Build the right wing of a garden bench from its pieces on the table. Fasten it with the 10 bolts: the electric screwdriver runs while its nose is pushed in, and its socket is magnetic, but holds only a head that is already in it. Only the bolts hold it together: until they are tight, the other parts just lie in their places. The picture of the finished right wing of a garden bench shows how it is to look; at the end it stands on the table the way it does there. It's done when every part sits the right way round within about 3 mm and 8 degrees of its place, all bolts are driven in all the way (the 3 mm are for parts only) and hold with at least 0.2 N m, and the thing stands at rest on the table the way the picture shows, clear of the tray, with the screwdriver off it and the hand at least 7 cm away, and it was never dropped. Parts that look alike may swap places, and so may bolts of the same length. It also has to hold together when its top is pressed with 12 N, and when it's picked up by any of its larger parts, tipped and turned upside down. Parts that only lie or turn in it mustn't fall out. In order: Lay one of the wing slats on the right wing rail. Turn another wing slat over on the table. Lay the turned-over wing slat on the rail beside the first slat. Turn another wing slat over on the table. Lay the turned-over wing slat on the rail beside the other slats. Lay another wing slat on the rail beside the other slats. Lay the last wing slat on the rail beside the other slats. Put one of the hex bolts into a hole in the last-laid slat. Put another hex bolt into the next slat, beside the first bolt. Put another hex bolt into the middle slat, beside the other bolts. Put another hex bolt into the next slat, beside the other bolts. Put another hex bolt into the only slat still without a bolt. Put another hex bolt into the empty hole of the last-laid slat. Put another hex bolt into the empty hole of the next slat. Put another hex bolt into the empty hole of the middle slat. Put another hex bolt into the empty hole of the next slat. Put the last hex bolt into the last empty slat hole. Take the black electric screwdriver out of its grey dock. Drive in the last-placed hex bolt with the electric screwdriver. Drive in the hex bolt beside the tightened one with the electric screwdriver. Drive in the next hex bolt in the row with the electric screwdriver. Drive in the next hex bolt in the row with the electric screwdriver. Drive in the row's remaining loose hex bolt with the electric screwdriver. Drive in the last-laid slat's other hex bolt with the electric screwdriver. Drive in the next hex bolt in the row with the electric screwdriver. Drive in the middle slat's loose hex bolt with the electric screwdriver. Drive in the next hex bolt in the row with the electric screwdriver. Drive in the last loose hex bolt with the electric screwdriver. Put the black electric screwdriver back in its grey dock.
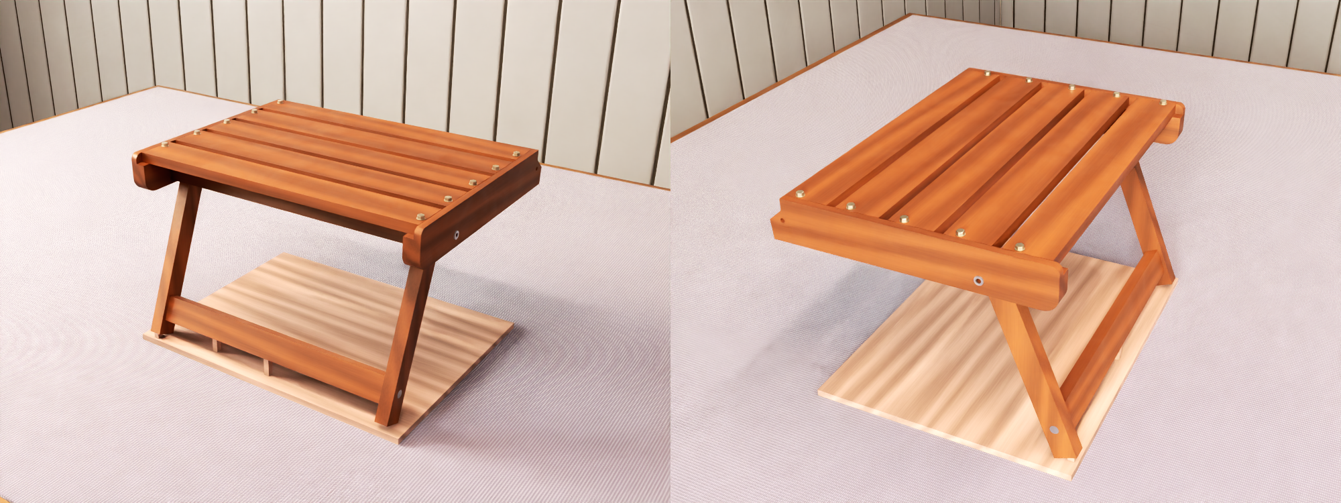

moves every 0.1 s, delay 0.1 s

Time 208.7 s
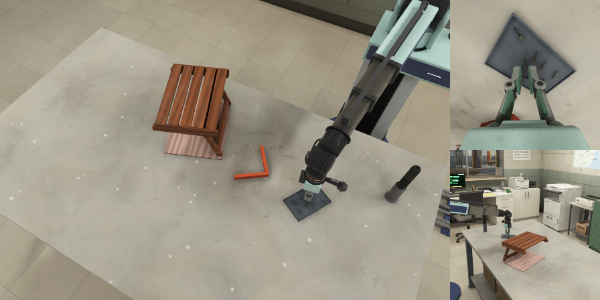C557 R573787387503600499467500405012e586725407

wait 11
R500501500
R500504500500499500500
R499507500
R499509500
R500508500
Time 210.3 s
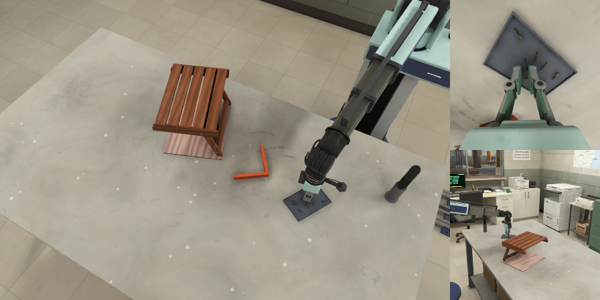C557 R573788387503600499468500405012e586726407

hold
hold
R500500499500500500497
hold
R500500500500500500490
